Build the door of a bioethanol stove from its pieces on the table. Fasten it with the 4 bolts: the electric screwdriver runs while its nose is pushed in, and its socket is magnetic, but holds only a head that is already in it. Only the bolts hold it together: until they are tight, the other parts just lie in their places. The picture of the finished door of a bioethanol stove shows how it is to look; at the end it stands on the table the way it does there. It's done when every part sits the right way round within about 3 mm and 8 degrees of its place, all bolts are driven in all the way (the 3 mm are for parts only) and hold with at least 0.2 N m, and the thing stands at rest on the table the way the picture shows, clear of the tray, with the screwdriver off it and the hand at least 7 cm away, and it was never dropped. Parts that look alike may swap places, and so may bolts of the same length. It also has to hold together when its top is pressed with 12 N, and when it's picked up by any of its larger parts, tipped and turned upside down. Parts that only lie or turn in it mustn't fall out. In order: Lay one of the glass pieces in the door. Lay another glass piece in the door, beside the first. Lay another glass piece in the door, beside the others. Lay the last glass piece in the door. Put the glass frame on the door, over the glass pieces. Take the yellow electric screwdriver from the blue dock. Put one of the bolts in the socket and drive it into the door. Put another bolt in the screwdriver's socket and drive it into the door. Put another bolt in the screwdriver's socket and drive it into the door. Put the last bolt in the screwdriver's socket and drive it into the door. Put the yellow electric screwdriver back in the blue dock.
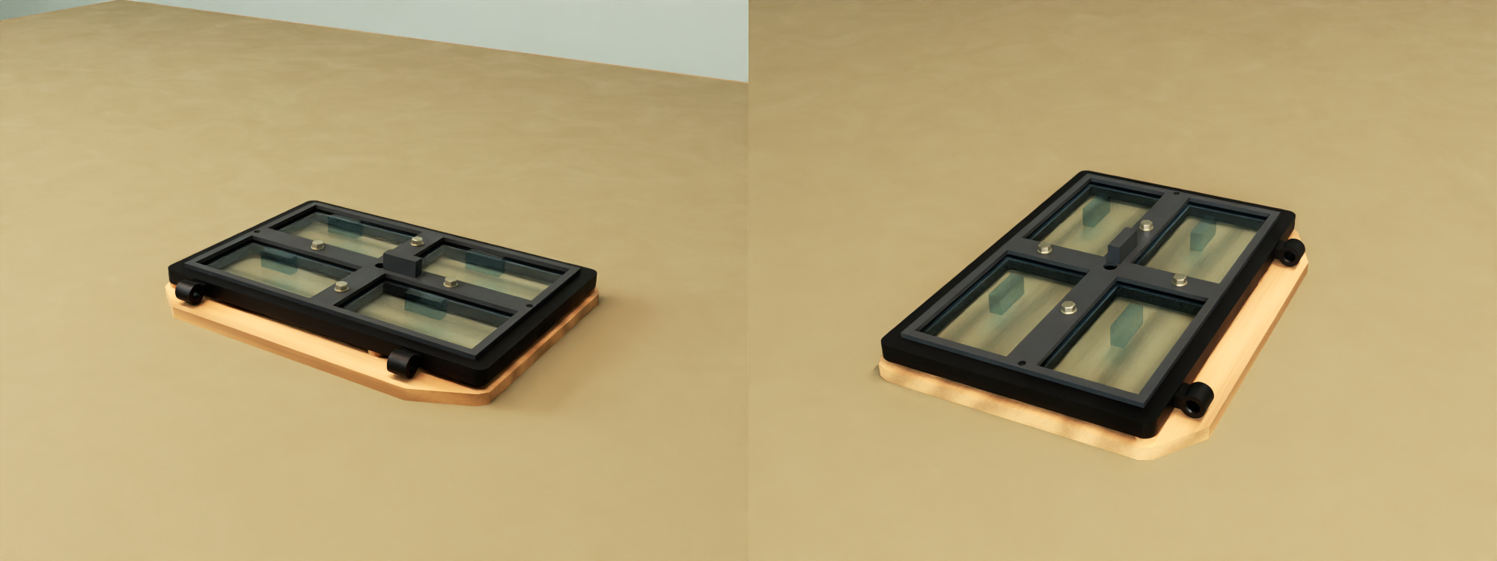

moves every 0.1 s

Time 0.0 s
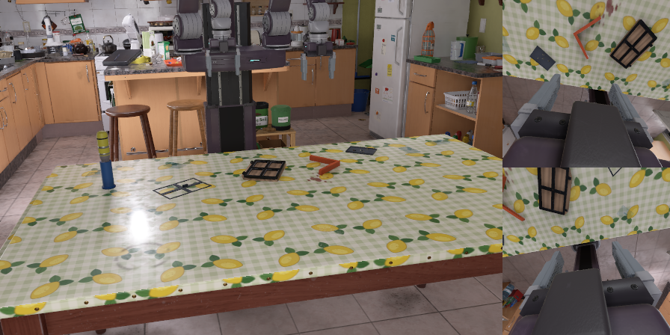C519 R473564696500600500402500481094e451451731 L560569691500600500402500481094e544459734

R499499501 L499499501
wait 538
R500502501 L500502501
R500508501e500509500 L500508501e500509500
R499516501e499517501 L499515501e500517501
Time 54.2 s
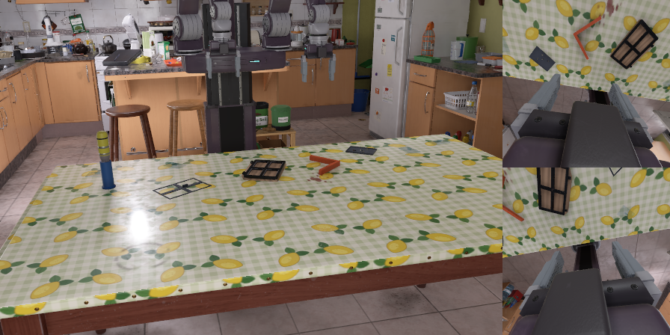C519 R473567696500600500402500481094e452452731 L560572691500600500402500481094e544461733

R499522501e499523501 L499521501e499523501
R499525501e500527501 L499525501e500527501
R500529501e500531501 L499529501e500531500
R499531501e500533500 L499531501e500533500
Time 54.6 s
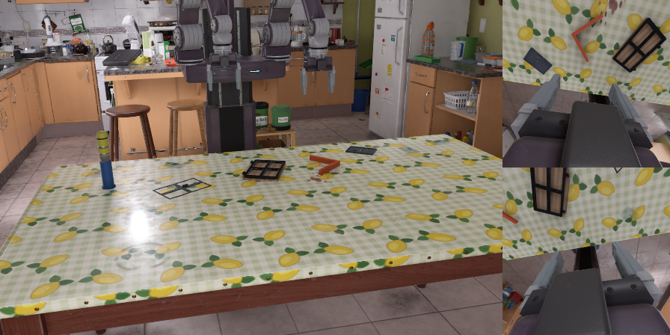C519 R473579696500600500402500481094e451464731 L560584691500600501402500481094e544472734

R499532501e500533500 L500532501e500533500
R499530501e499532501 L500531501e500532500
R500527501e499529501 L499527501e500528501
R499523501e500524500 L499522501e499524501
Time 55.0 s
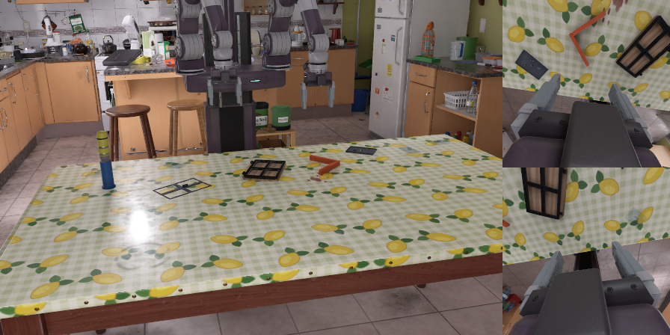C519 R473592696500600500402500481094e451478731 L560597691500600501402500481094e544486734

R499517501e500518500 L499517501
R499510501 L499510501
hold
L500500501
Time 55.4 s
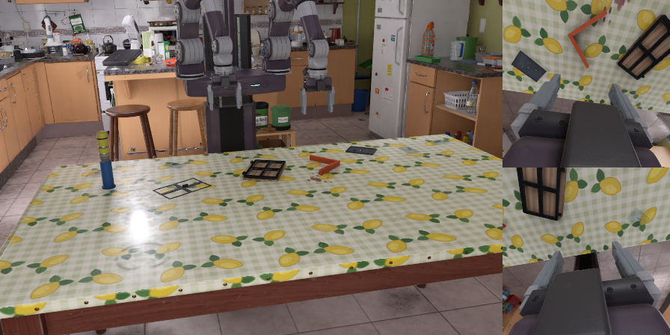C519 R473596696500600500402500481094e451482731 L560601691500600500402500481094e544491734

hold
hold
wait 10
R496501499500502500460
R489504497500505500460
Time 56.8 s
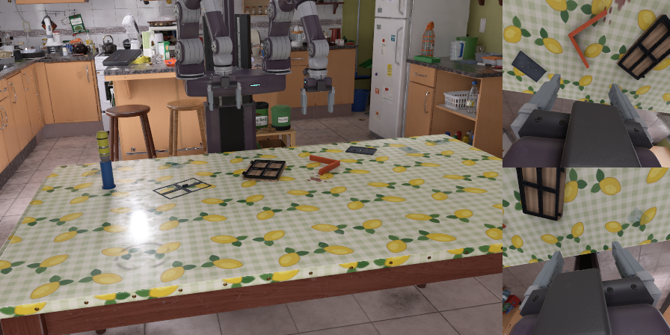C519 R472596696500600500402500482092e451483731 L560601691500600500402500481094e544491733

R481507494500509500460
R472510491500513500463
R464512488499516500500
R457514486499519500500
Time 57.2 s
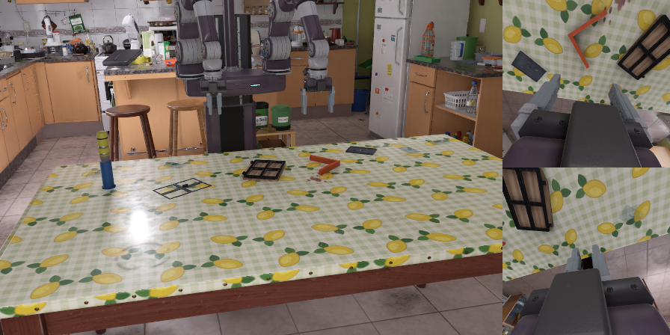C519 R461601691500600500400500500024e447484726 L560601691500600500402500481094e544491733

R454515486500520501500
R453515486500521501500
R453515486499521501500
R452515486499521501500
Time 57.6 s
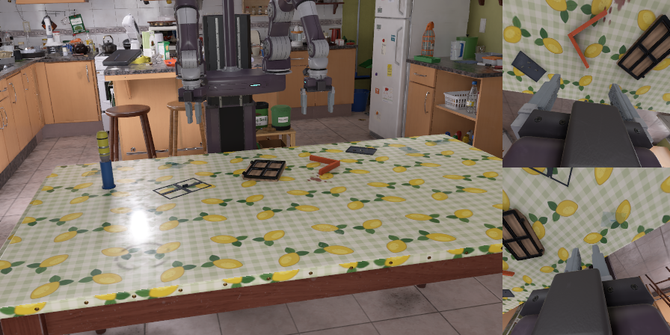C519 R441607685501600501405501531024e438489718 L560601691500600500402500481094e544491733

R452515487499520501500
R452515488500520502500
R452514489500520502500
R452514490499520501500
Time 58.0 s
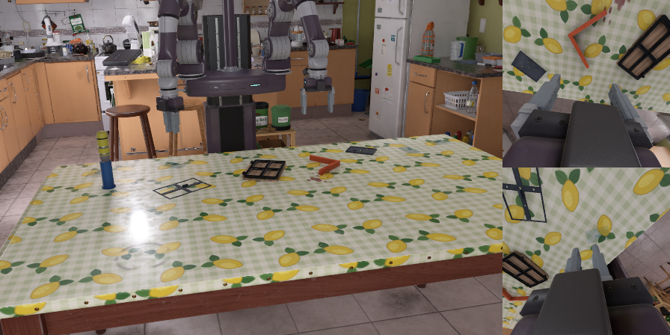C519 R421614679501600501418500558024e426495711 L560601691500600500402500481094e544491734

R452514491499519501500
R451514491500520501500
R451514492500520502500
R451514493499520502500
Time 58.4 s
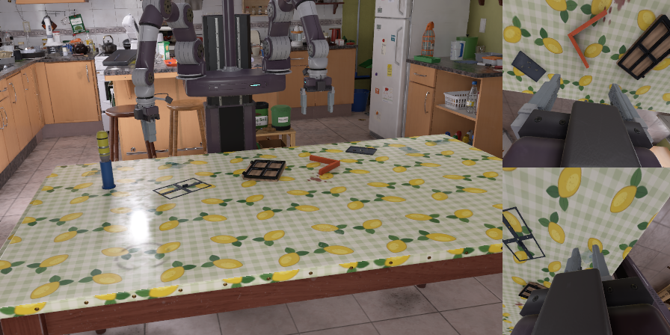C519 R400621675501600501438500579024e413503707 L560601691500600500402500481094e544491734

R452513494499519501500
R451513494500519501500
R451514495500519501500
R452514496500519501500
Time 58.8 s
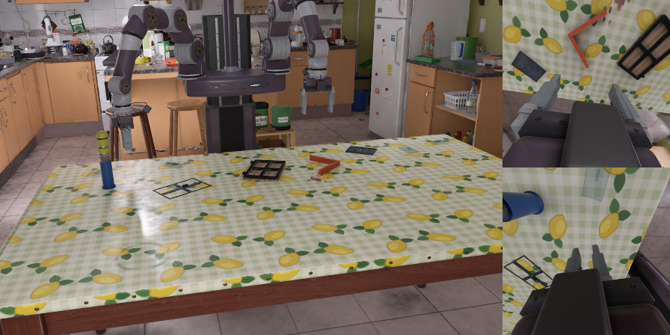C519 R379627672501600501463500593024e400512705 L560601691500600500402500481094e544491734

R453514497499519502500
R452514497499519502500
R455514498500518501500
R461514500500516501500
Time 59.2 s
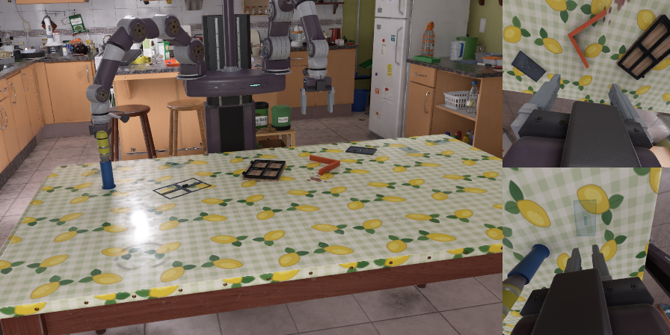C519 R359633671501600501490499600024e388523705 L560601691500600500402500481094e544491734

R471514500499512501500
R484513501499507501500
R493509501 L501500501
R498503501500501501500
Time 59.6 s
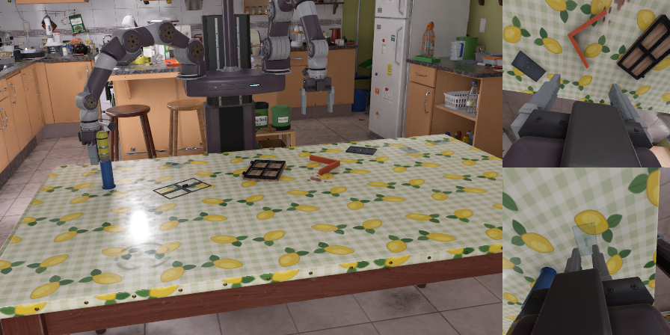C519 R351639671501600500502500600024e383531706 L560601691500600500402500481094e544491733

hold
R500499500
hold
R501499501
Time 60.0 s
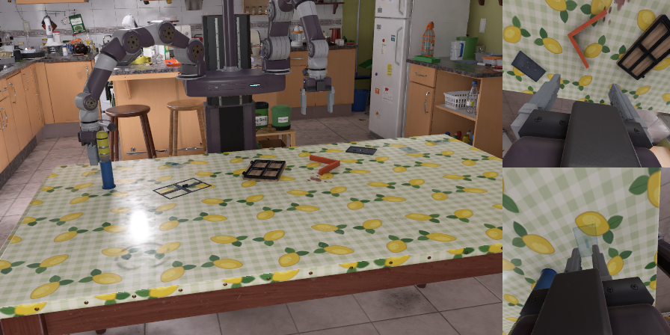C519 R351639670500600500503500600024e383532705 L560601691500600501402500481094e544491733

hold
hold
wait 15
R501503501
R501507502
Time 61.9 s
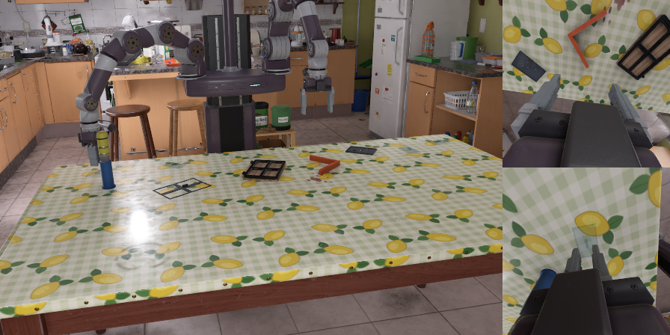C519 R351641671501600500503500600024e383532705 L560601691500600500402500481094e544491733

R501513502
R500516501500500501500
R501515501
R501511501
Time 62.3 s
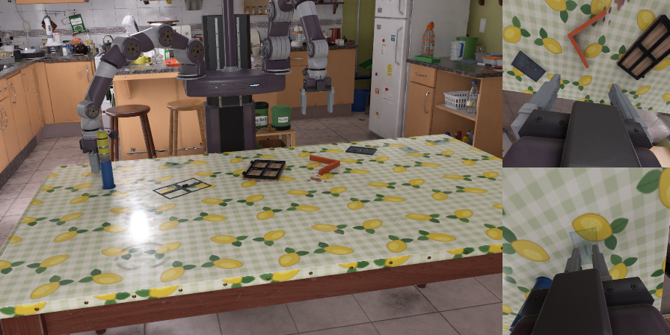C519 R351647671500600501503499600024e383537705 L560601691500600501402500481094e544491733

R500507501500500500500
R500505502
hold
R501500501
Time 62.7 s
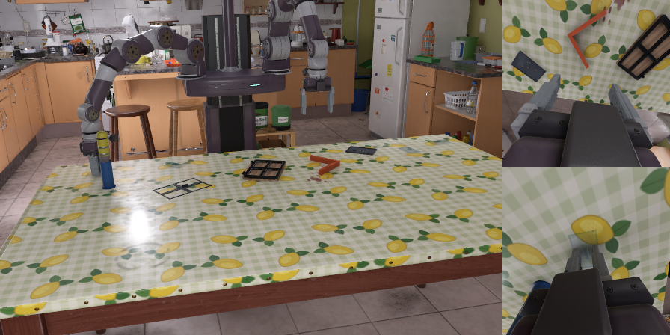C519 R351650671500600501503499600024e382540704 L560601691500600501402500481094e544491733

R501499501500500500476
hold
hold
hold
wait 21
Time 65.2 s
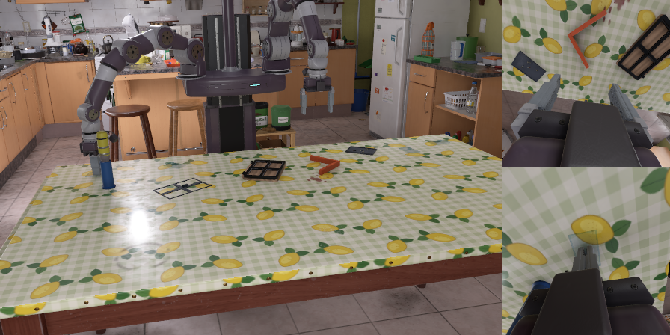C519 R351650671500600501503499600004e382540704 L560601691500600501402500481094e544491733

R501494501
R501489501
R504482500500499500500
R508476500500498500500
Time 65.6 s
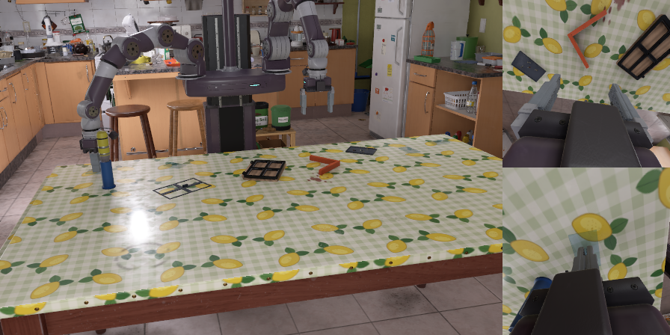C519 R351646671500600501502499600004e383536705 L560601691500600501402500481094e544491733

R520474499500495501500
R535477498500491501500
R545483497500488500500
R549490496500487500500
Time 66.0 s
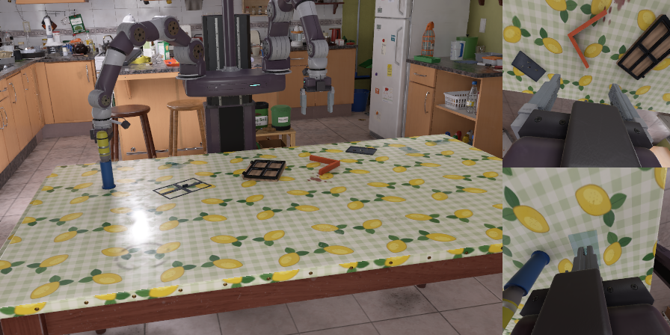C519 R364637670498600500490499600004e391524703 L560601691500600501402500481094e544491733

R551495496500487500500
R551497496500487500500
R551498497500487500500
R551499497500487500500
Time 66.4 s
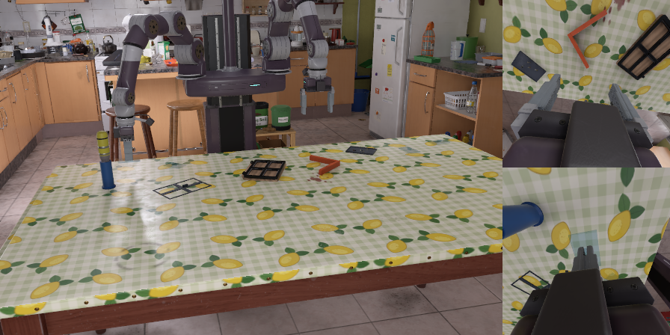C519 R386635668497600500471499596004e404518700 L560601691500600501402500481094e544491733

R550499496500487500500
R550499496500487500500
R551499496500487500500
R551500496500486500500
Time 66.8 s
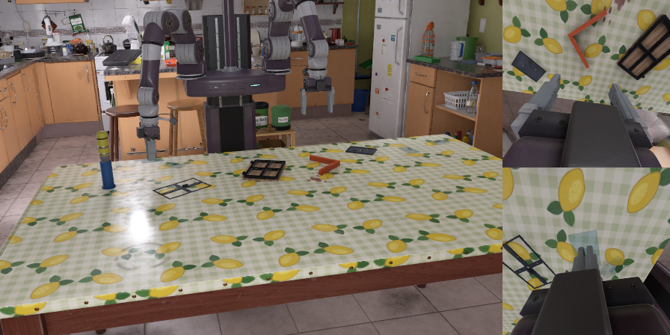C519 R407635666495600499453498588004e418516697 L560601691500600501402500481094e544491733

R550500496500487500500
R549500496500487500500
R550500496500487500500
R552499496500487501500
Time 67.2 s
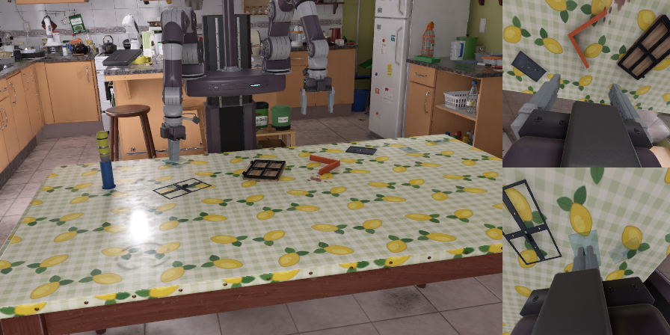C519 R428636664494600499437497578004e432515695 L560601691500600501402500481094e544491733

R552499496501487501500
R552499496501487500500
R551500496500487500500
R549499496500486500500
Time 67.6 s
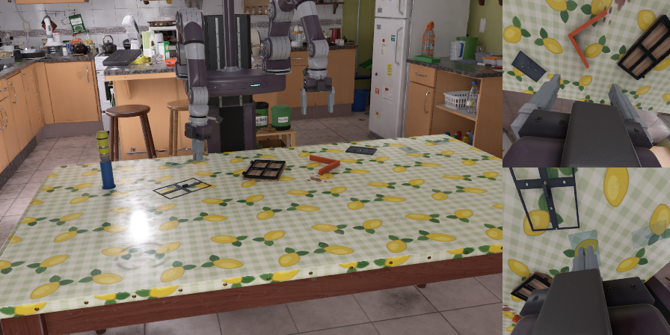C519 R450635662492600498423495564004e448517696 L560601691500600501402500481094e544491734

R550499496501486500500
R551499496501487500500
R551499495500487500500
R550500495500487500500
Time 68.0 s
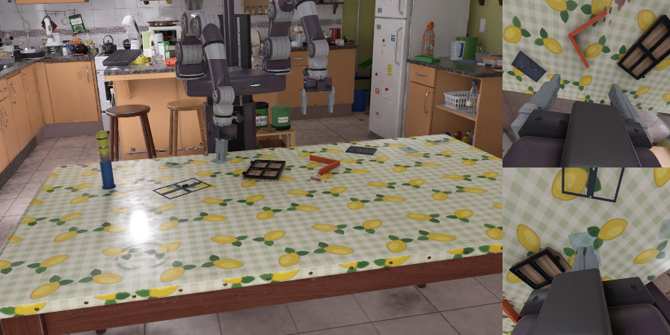C519 R472635660491600498412493547004e461520697 L560601691500600500402500481094e544491734

R550501495501487501500
R549503495501487501500
R545506496500488500500
R538508497500490500500
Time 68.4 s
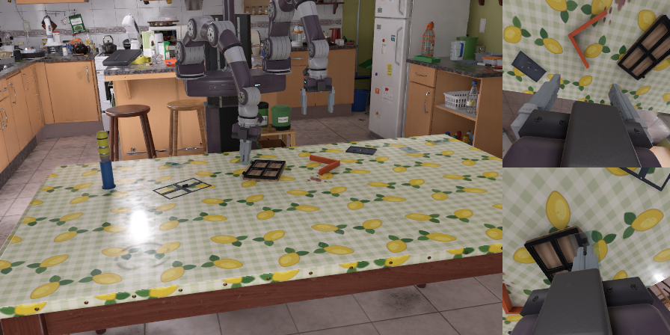C519 R493637658490599498405491530004e473528698 L560601691500600500402500481094e544491734

R524510498500493500500
R511512500
R503509500
hold
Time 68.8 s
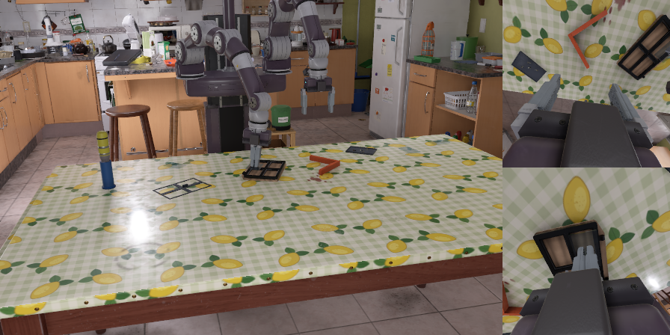C519 R500641657489599497403490524004e477534699 L560601691500600500402500481094e544491734

hold
hold
R499499501
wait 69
R499501501
